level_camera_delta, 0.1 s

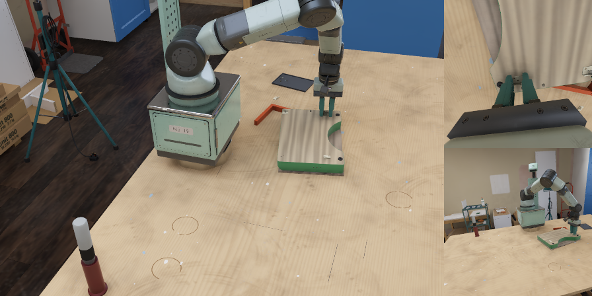R 317 932 1484, 0 100 0, -99 0 15, 21. Camera 1749, -3 58 81, 100 5 0

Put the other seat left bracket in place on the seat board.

R500502501500500500480
